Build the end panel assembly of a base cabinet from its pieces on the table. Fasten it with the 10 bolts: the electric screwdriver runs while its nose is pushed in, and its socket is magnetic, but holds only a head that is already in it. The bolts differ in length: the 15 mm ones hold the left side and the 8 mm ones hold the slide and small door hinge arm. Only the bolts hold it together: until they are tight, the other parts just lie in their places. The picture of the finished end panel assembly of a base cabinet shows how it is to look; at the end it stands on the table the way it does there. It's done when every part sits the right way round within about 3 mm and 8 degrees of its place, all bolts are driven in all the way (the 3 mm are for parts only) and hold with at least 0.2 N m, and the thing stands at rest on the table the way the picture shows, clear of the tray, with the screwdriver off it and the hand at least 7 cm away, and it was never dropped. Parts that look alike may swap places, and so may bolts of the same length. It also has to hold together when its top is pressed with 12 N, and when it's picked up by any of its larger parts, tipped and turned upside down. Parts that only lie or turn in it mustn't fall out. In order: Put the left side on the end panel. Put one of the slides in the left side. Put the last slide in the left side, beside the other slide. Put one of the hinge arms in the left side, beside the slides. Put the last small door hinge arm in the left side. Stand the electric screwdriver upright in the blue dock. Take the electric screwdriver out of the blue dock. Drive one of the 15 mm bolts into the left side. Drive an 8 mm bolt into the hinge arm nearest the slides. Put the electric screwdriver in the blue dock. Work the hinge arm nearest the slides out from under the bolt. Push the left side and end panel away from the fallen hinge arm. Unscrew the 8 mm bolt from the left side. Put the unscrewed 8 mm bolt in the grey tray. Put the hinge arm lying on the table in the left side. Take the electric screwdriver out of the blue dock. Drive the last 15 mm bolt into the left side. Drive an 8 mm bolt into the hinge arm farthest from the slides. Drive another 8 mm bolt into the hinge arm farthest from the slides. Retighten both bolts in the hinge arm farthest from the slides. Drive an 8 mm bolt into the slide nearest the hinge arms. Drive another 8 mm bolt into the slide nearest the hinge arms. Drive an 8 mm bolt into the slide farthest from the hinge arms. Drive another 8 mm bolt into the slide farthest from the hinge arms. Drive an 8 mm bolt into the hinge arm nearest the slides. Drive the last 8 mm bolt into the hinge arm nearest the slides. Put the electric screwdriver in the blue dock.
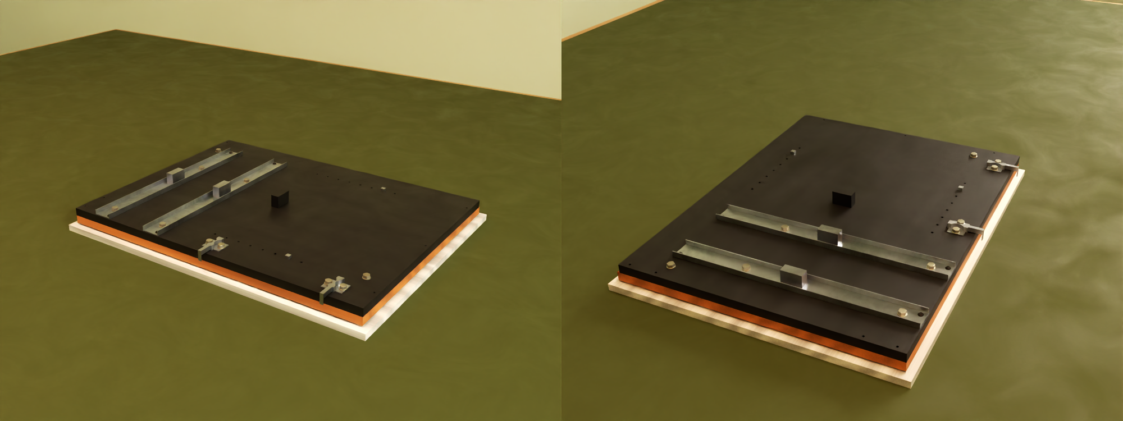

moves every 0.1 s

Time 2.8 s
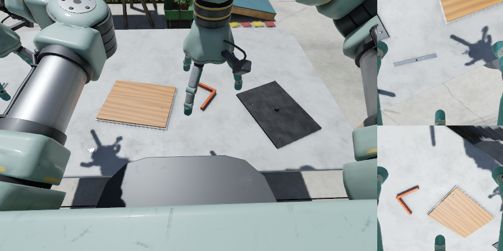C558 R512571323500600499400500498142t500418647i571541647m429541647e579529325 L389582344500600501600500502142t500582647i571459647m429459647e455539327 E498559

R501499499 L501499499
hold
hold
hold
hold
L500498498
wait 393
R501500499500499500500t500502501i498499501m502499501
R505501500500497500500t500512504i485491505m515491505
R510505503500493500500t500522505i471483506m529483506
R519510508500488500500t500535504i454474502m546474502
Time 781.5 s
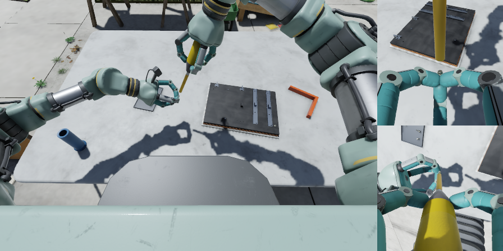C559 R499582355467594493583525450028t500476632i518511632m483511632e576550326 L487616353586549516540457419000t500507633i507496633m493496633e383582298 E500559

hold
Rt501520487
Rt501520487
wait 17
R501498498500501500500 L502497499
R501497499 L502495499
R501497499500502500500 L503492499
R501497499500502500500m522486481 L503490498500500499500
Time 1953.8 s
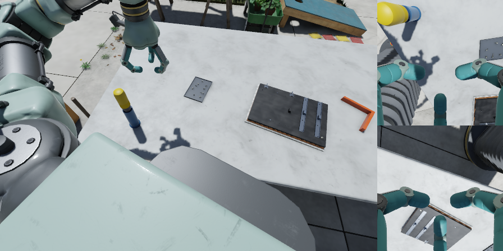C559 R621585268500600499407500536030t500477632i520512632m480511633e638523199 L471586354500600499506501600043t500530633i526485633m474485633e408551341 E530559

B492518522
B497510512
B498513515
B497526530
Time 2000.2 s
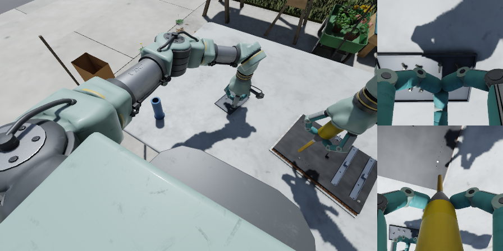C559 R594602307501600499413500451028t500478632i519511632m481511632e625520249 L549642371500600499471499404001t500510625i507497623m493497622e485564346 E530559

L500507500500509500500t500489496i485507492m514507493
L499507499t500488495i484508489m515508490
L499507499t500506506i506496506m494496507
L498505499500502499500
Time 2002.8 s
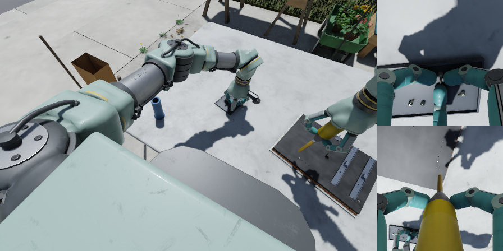C559 R594602307501600499413500451028t500478632i519511632m481511632e625520249 L549648371501600499463500407012t500514632i512493632m488493632e486567345 E530559

L499498499
hold
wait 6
Lt500495500i496502500m505502500
hold
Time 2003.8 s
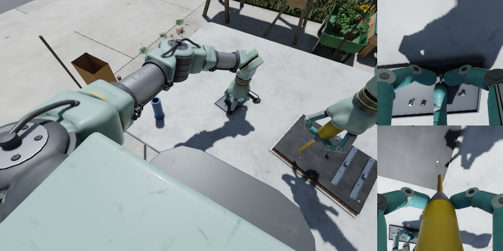C559 R594602307501600499413500451028t500478632i519511632m481511632e625520249 L549648371501600499463499407012t500514632i512493632m488493633e486567345 E530559

Lt500495500i496502500m505503500
Lt500495500i496502500m504503500
Lt500495500i496502500m504503500
Li496503500m504502500
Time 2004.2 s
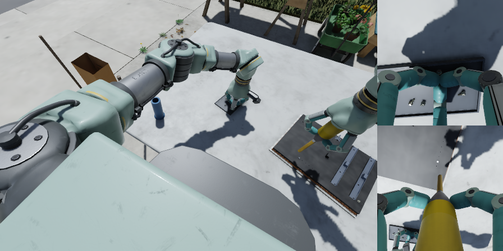C559 R594602307501600499413500451028t500478632i519511632m481511632e625520249 L549648371501600499463500407000t500507633i507495633m493496633e486567345 E530559

Lt500499498i498501498m502501498
Lt500497496i496503495m505503495
hold
Lt500495497i495503496m506504496
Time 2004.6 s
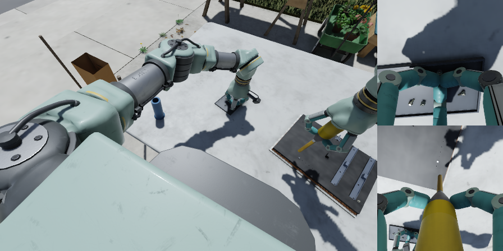C559 R594602307501600499413500451028t500478632i519511632m481511632e625520249 L549648371501600499463499407000t500508632i507496633m493496633e486567345 E530559

Lt500496498
hold
Ri472483474
hold
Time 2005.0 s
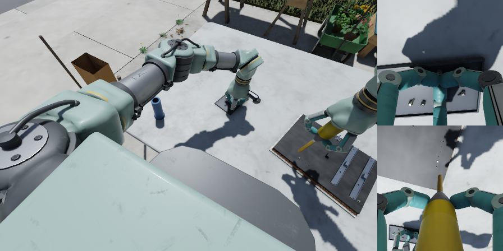C559 R594602307501600499413500451028t500478632i519511632m481511632e625520249 L549648371501600499463499407000t500507633i507496633m494496633e486567345 E530559

hold
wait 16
R498497500500501500500
R496496503500504501500 L498498499
R492493507500509502500 L498496499
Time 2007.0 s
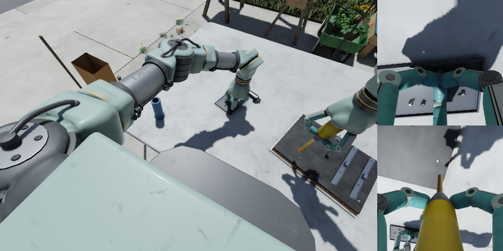C559 R594602307501600499412500452028t500478632i519511632m481511632e625520249 L549648371501600499463499407000t500507633i507496633m494496633e486567345 E530559

R486489512500516504500 L498492499
R479484518500523506500 L499485499
R472479525500531509500 L498477499
R467475530500538511500 L498469499
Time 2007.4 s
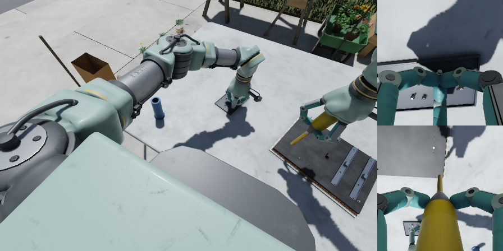C559 R588598313494600500403494476028t500478632i519511632m481511632e623520252 L549644371501600499463500407000t500507633i507496633m494496633e486565346 E530559

R463473534499543512500 L497462497499498498500
R461471536497545513500 L496460494498497495500
R460471537495546514500 L496462489496494490500
R460472537494546514500 L495468484493492486500
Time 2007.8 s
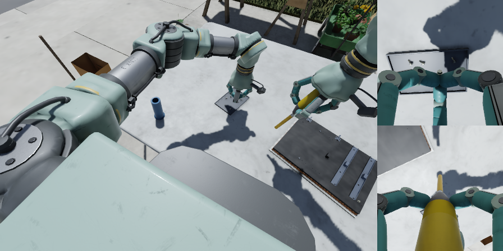C559 R576590324481598502404481522028t500478632i519511632m481511632e619521259 L549633369507600497466500406000t500507633i507496633m494496633e480559349 E530559

R461472536493545515500 L494475479490489481500
R464473534492543514500 L493481475488486477500
R469476530492538513500 L492486472486485474500
R474480524493531511500 L492488470484484473500
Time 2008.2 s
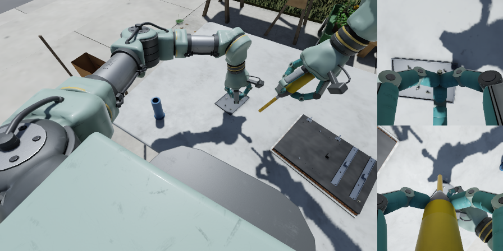C559 R565583334469595505426473562028t500478632i519511632m481511632e614522267 L548627362530595488479495402000t500507633i507496633m494496633e464562352 E530559

R480484517495523508500 L492489469482485472500
R487489511497515505500 L492489469481485472500
R493493505 L492490468480486473500
L493490469479486474500e452547477
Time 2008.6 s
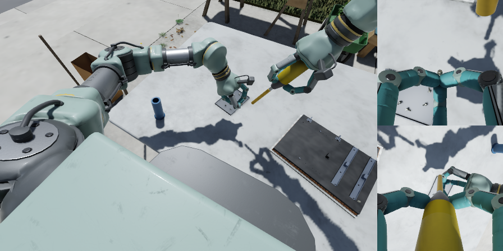C559 R561580338465593507439472574028t500478632i519511632m481511632e612522270 L547624352558578478491480403000t500507633i507496633m494496633e446574349 E530559

L494489470479488475500
L495488472480489477500
L497485476483491481500
L500484480487493485500
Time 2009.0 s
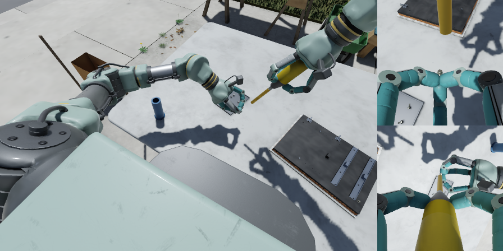C559 R561580338465593507440471574028t500478632i519511632m481511632e612522270 L546620344577558472495462408000t500507633i507496633m494496633e434587342 E530559

L502483486491496490500
L504484490494498493500
L504487494
L504490496
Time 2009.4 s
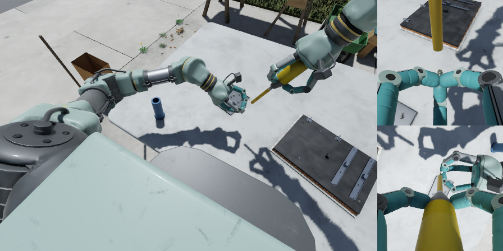C559 R561580338465593507440471574028t500478632i519511632m481511632e612522270 L547616342582550471494457410000t500507633i507496633m494496633e431590339 E530559

hold
hold
L500497498
hold
hold
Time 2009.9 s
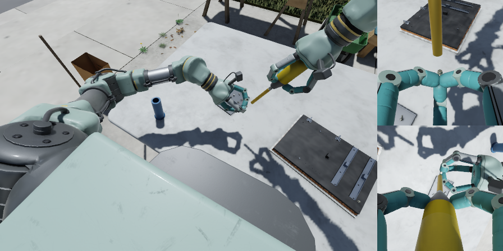C559 R561580338465593507440471574028t500478632i519511632m481511632e612522270 L548615342582550471494456410000t500507633i507496633m494496633e432590340 E530559

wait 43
Rm524487480 L500498498
L501497498501500501500
L503494498
L504492498500500502500
L506489498500499502500
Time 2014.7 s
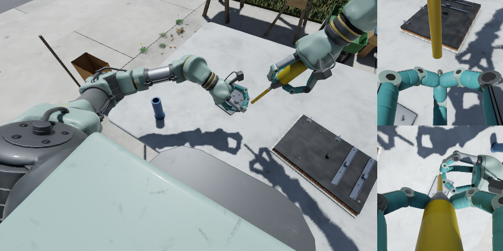C559 R561580338465593507440471574028t500478632i519511632m481511632e612522270 L548614341581550471495457410000t500507633i507496633m494496633e432589340 E530559

L506489498500499502500
L505489498500499502500
R500497498500501500500i473483474 L504490498500500502500
R500497498498505501500 L503491498
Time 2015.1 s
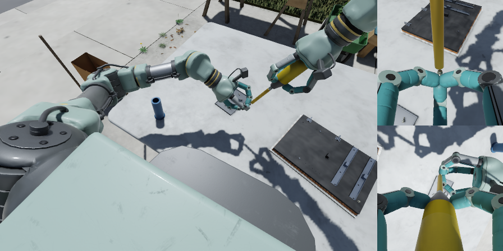C559 R561580338465593507440471575028t500478632i519511632m481511632e612522270 L550611341580552471496456410000t500507633i507496633m494496633e434587342 E530559

R500497498494517502500 L502493498
R500498498491525503500
R500498498490527503500
R500498498491524502500
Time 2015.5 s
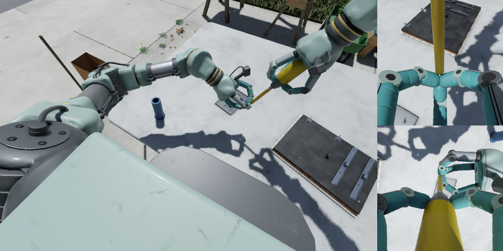C559 R561580338464593507456476587028t500478632i519511632m481511632e612522270 L550610341580553471496456410000t500507633i507496633m494496633e435586342 E530559

R500498498492521502500
R500498498493519502500
R498499498494518502500e494487501
R498499498494517502500e485463500
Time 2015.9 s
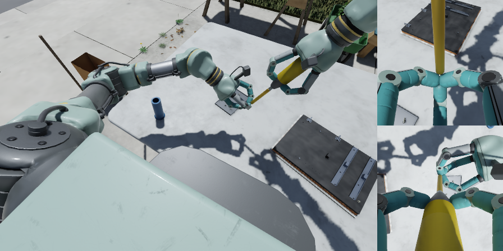C559 R561580338464593507476483596028t500478632i519511632m481511632e612522269 L550610341580553471496456410000t500507633i507496633m494496633e435586342 E530559

R499498498494516502500e475445500
R501497499497510501500e476452501 Lt500496498i494504496
R503497499501500500500 L500497499t500495497i493504495m507504495
R503498499508480498500
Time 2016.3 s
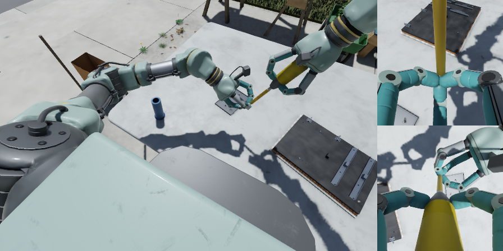C559 R560580338464593508488487598028t500478632i519511632m481511632e606508269 L550610341580553471496456410000t500507633i507496633m494496633e435586342 E530559

R502498499515460496500 L501498499
R501498499521445494500 Lt500496497i494503496m505503496
R500497499524437493500 Li495503496
R499497498524434493500 L500498498
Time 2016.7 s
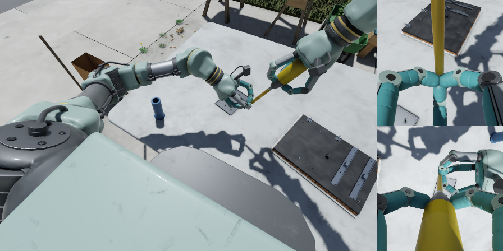C559 R561580338464593508445472579028t500478632i519511632m481511632e606509269 L550609341580553471496456410000t500507633i507496633m494496633e435586342 E530559

R499497498524435493500 Lt500496498
R499497499519448494500
R500498499513465496500
R500498499503490499500
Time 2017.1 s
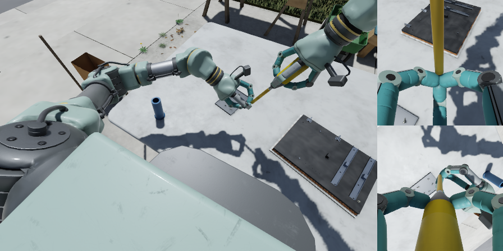C559 R561580339466594507411465528028t500477632i519511632m481511632e607511270 L550609341580553471496456410000t500507633i507496633m494496633e435586342 E530559

R500498498496511501500
R500498498490526502500 L500498499
R500498498488533503500
R500498498487536504500
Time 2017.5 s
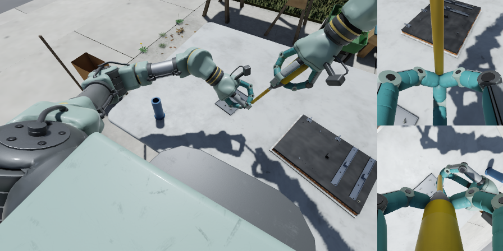C559 R561580339466594507415466540028t500478632i519511632m481511632e607511270 L550609341580553471496456410000t500507633i507495633m494496633e435586342 E530559

R501498498487537504500 L501498498
R501498498487537504500 L501498498
R501498498487536504500
R500498498488532503500
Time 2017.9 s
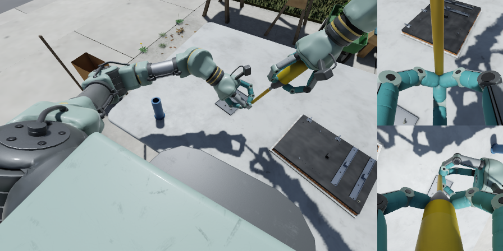C559 R561580338465593508442472576028t500477632i519511632m481511632e607509269 L551609341580553471496456410000t500507633i507495633m494496633e435586343 E530559

R500499497490526503500
R500499498494517502500
hold
hold
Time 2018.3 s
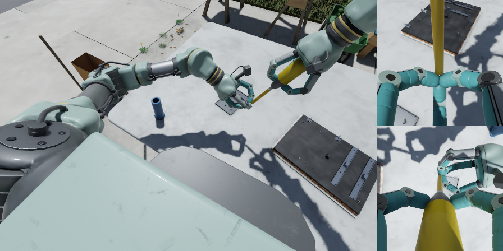C559 R561580338464593508461478589028t500477632i519511632m481511632e607509269 L551609341580553471496456410000t500507633i507495633m494496633e435586343 E530559

R499498498
hold
R499498498
R499498498500500500500
